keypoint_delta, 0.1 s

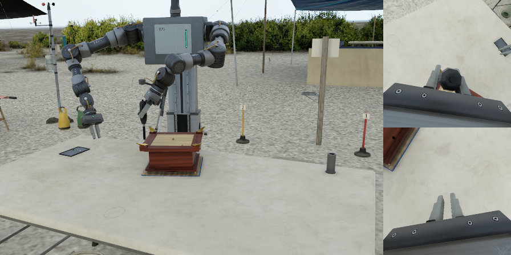R -531 577 2025, 28 87 -41, -81 -2 -59, 17. L -246 400 1765, -56 81 -15, -26 0 97, 31. Base. Camera 698, -1 26 97, 100 2 0

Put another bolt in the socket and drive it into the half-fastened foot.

R462510518483514526483514526 L500505500508501470492501530
